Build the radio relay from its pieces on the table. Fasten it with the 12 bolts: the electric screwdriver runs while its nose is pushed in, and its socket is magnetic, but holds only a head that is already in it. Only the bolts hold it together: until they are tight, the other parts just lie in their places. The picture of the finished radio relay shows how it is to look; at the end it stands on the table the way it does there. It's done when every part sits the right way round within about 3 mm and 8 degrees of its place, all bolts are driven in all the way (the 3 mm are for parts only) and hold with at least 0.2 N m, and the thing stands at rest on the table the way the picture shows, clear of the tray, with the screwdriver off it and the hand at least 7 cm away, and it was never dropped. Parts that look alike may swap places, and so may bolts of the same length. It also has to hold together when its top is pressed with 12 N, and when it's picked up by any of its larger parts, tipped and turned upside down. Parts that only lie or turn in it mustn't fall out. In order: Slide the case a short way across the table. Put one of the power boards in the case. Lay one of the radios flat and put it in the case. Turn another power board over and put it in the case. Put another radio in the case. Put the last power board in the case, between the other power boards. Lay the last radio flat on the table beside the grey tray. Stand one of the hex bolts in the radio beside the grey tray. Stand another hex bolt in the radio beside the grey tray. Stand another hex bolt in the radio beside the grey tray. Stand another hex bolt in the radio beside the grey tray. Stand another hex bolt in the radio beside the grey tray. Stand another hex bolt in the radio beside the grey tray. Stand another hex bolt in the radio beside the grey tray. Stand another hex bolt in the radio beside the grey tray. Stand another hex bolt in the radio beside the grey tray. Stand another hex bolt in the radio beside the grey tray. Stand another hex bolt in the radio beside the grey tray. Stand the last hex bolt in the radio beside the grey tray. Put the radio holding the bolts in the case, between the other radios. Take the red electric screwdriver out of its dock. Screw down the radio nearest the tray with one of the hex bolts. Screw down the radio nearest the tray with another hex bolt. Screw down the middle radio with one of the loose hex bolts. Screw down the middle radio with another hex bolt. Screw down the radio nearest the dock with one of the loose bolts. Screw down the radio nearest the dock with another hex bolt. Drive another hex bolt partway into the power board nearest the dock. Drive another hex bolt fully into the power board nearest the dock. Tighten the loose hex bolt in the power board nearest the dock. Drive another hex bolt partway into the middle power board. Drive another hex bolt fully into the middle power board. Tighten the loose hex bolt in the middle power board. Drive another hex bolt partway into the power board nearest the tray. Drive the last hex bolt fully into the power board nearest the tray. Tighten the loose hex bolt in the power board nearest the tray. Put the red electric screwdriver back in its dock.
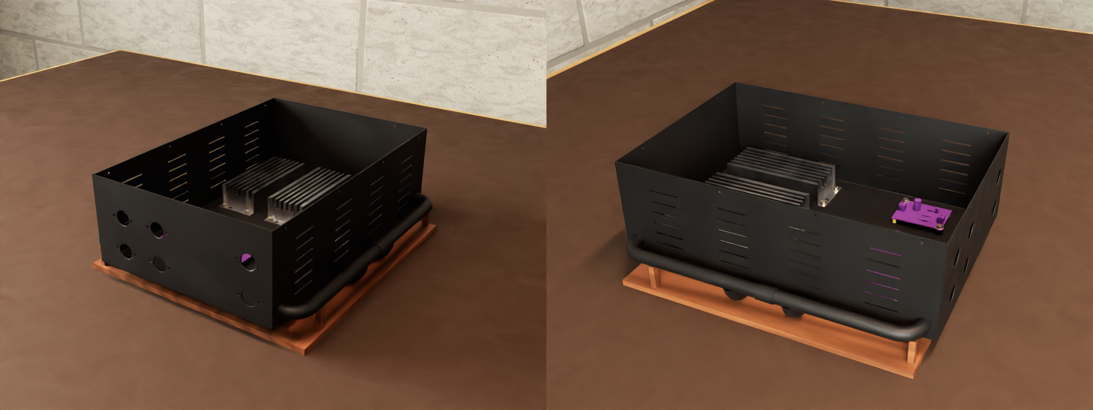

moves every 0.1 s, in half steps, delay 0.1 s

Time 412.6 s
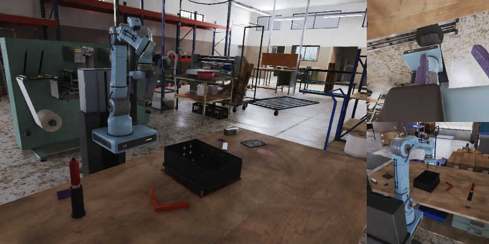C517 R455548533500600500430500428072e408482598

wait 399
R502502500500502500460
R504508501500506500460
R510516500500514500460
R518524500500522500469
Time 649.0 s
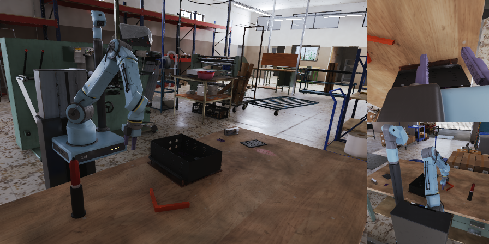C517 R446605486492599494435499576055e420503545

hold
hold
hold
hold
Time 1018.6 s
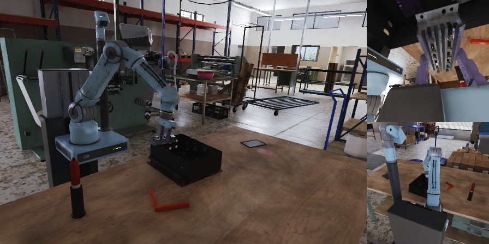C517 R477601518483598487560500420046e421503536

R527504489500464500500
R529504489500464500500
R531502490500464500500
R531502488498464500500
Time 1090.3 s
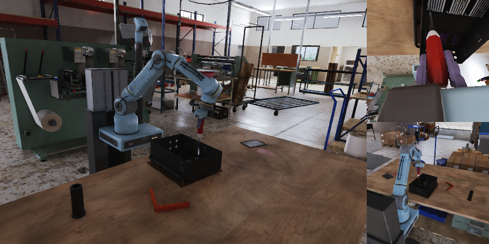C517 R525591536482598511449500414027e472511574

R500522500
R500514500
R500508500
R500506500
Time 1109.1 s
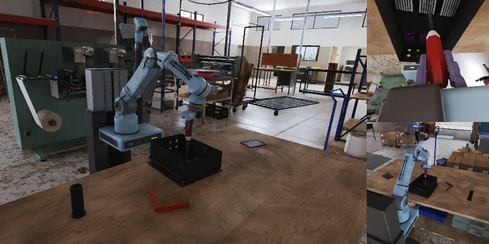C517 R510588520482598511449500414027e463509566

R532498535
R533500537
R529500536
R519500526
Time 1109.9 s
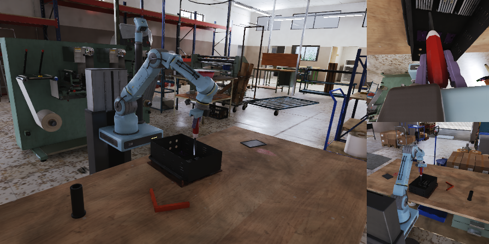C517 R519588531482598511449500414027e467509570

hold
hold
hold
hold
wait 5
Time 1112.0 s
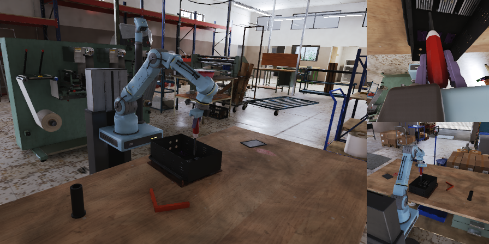C517 R519588531482598511449500414027e467509570

hold
hold
hold
hold
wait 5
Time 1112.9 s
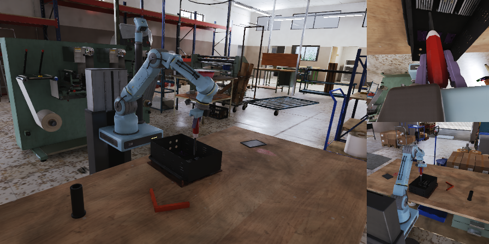C517 R519588531482598511449500414027e467509570

hold
hold
hold
hold
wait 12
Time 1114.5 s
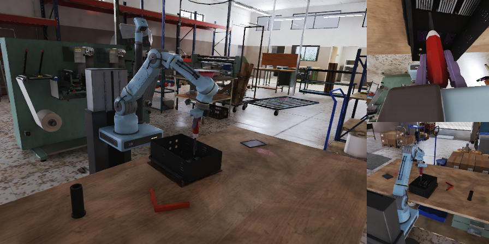C517 R519588531482598511449500414027e467509570

hold
hold
hold
R500504502
R497514504
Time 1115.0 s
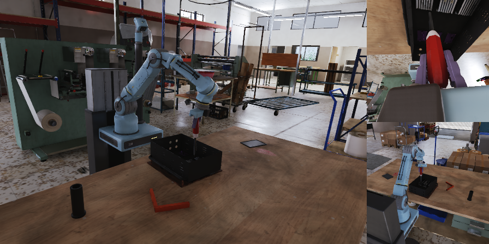C517 R519588531482598511449500414027e467509570

R497524504
R498532502
R500528500
R500520498
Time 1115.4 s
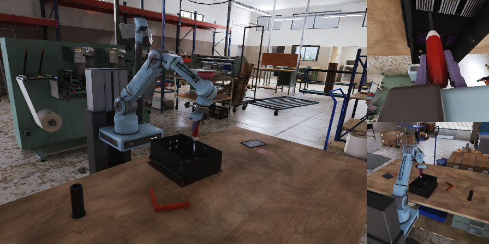C517 R519593531482598511449500414027e468510570

R500512500
R500506500
R500504500
hold
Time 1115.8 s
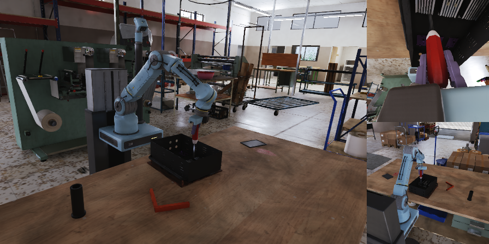C517 R519597531482598511449500414027e469511569

R500500500
hold
R500500500
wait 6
R500500500
R500504500
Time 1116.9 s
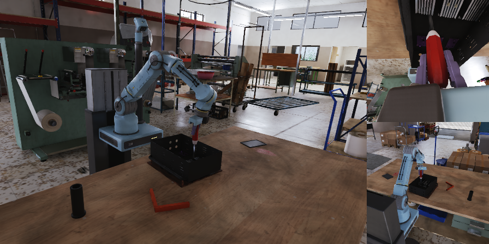C517 R519598531482598511449500414027e469511569

R500508500
R500508500
R500512502
hold
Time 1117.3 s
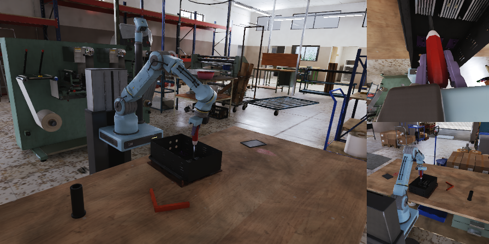C517 R519598531482598511449500414027e469512569

R502508500
hold
R500508500
hold
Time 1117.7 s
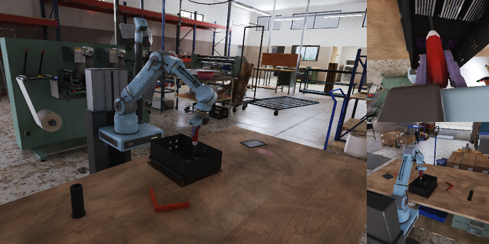C517 R519599531482598510449500414027e470512569

R500508500
hold
R500510500
hold
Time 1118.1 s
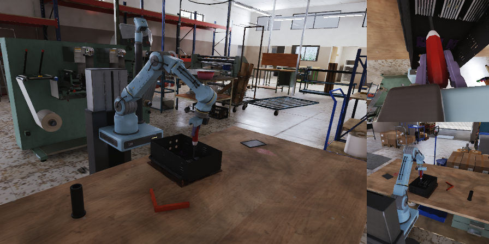C517 R519599531482598511449500414027e470512569

hold
hold
hold
hold
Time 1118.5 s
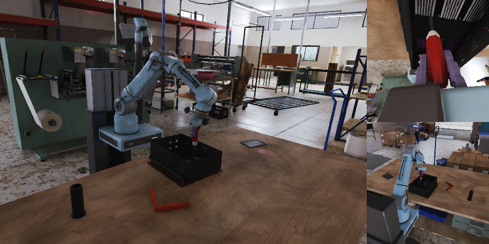C517 R519599531482598510449500414027e470512568

hold
hold
hold
R500510500
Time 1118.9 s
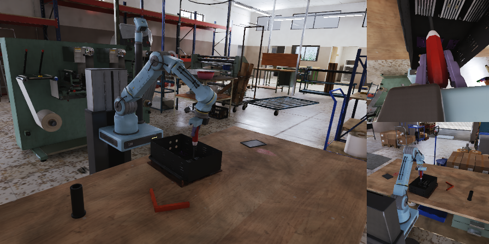C517 R519599531482598510449500414027e470512568

hold
hold
hold
hold
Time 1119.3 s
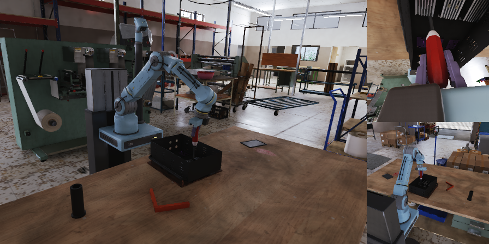C517 R519599531482598511449500414027e470512568

hold
hold
hold
hold
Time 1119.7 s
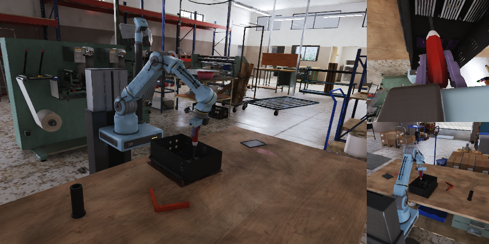C517 R519600531482598511449500414027e470512568

hold
hold
hold
hold
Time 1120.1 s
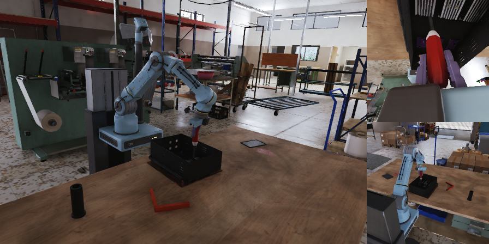C517 R519600531482598511449500414027e470512568

hold
hold
R500510500
hold
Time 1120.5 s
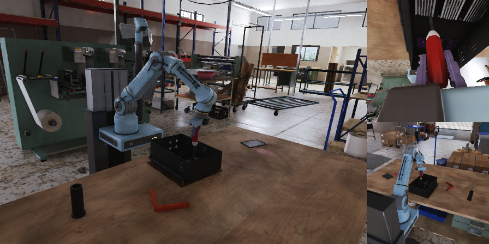C517 R519600531482598511449500414027e470512568

hold
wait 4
R500506500
R500502500
R500500500
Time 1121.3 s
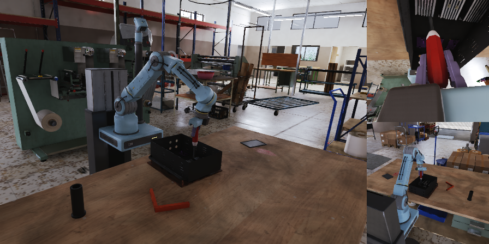C517 R519600531482598511449500414027e470512568

R500498500
hold
hold
hold
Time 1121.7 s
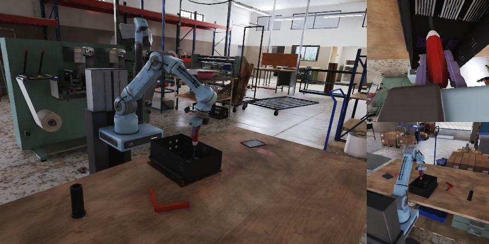C517 R519599531482598511449500414027e469512568

hold
hold
hold
hold
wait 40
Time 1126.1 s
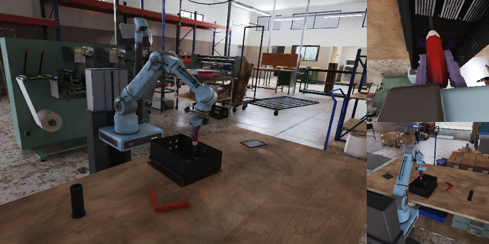C517 R519599531482598511449500414027e469512569

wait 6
R500496500
R500488500
R498472502
R498454502
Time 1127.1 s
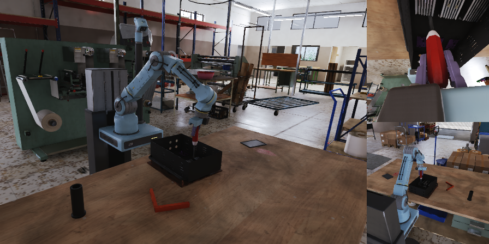C517 R519598531482598511449500414027e469512569

R500452500
R500462498
R501476496
R500486492
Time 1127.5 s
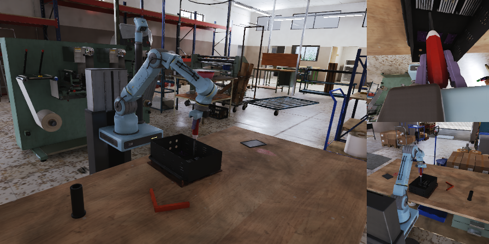C517 R519589531482598511449500414027e467509570

R498490481
R495488466
R493486456
R495484452
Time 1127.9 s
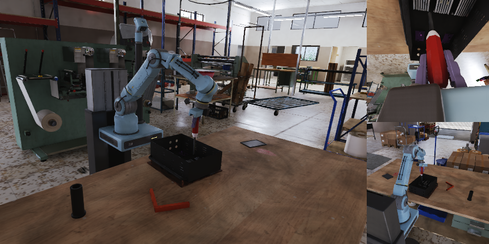C517 R518587527482598511449500414027e467510569

R496488458
R498490471
R499494485
R499498494
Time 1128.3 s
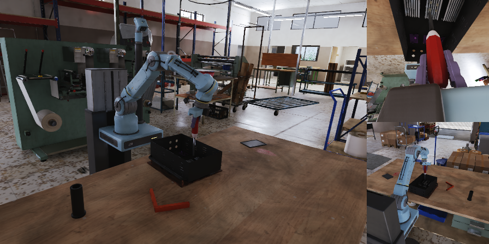C517 R517584518482598511449500414027e467513564

hold
R500498500
hold
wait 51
R498506502
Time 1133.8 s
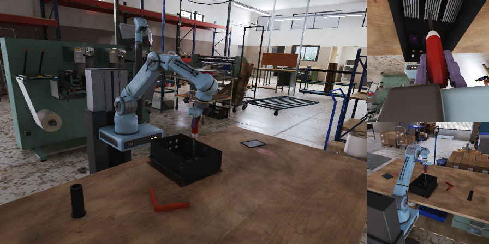C517 R517584517482598511449500414027e467513564

R497514504
R497522504
R497528505
R497528504
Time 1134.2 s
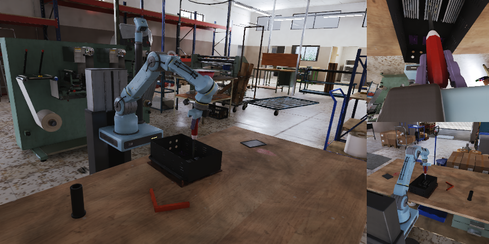C517 R517587518482598511449500414027e467513564

R498522502
R500516500
R500512500
R502510500
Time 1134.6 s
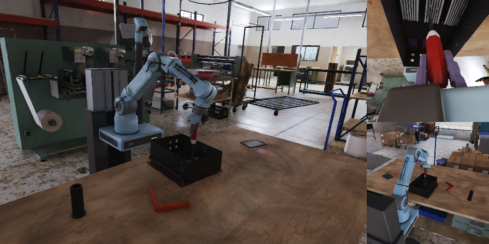C517 R516592518482598511449500414027e468514563

R500508500
R500508500
hold
hold
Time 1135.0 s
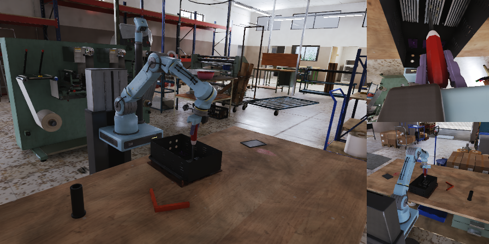C517 R517593519482598510449500414027e468514563

hold
hold
hold
hold
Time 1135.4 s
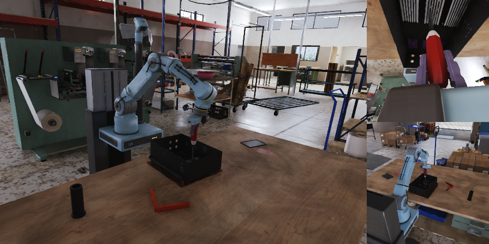C517 R517593518482598510449500414027e468514563

hold
hold
hold
hold
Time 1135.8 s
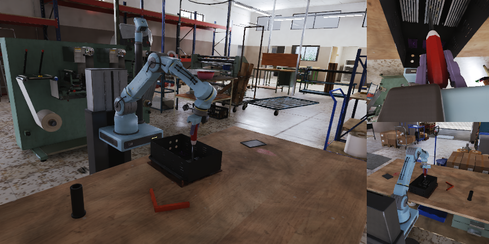C517 R517593518482598510449500414027e468514563

hold
hold
R500504500
R500492500
